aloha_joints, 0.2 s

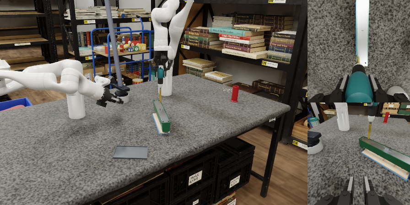R joints -65 87 -93 119 36 58 66, 345 -209 158, -22 82 -54, 97 26 0, 17. L joints -2 23 -63 103 22 68 -39, 325 75 253, 0 0 -100, -47 -88 0, 36. Camera 1412 -773 628, -75 55 -37, 59 81 1
[-0.042, 0.393, -1.096, 1.792, 0.379, 1.190, -0.679, 0.43, -1.130, 1.525, -1.617, 2.072, 0.630, 1.018, 1.148, 0.20]

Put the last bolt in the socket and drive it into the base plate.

[-0.045, 0.395, -1.096, 1.796, 0.379, 1.185, -0.677, 0.32, -1.130, 1.525, -1.617, 2.072, 0.630, 1.018, 1.148, 0.20]
